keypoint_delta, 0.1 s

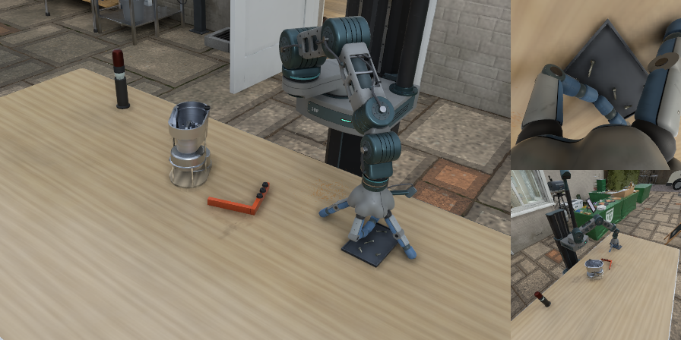R 301 894 1082, 0 100 -1, -62 -1 -78, 0, tips 0 -9 128, 124 0 138, 0 10 128, -124 0 138. Base. Camera 888, 2 54 84, 100 -3 0

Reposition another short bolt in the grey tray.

R499505501503501505497501497t500497500i498500501m500503500r499500499
